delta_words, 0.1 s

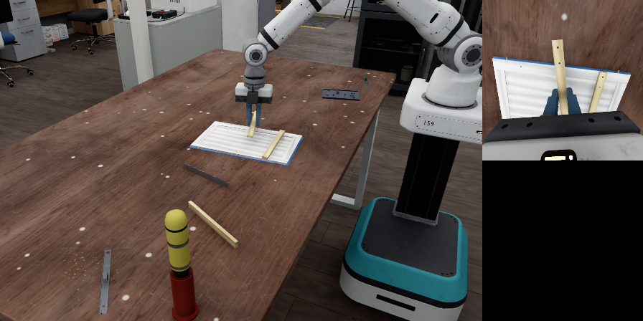R 40 550 1185, 0 100 1, 99 0 -16, 16. Base. Camera 603, 0 51 86, 100 0 0

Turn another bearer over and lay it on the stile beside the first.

R left 20 down 12 near 31 cw 9 close 15
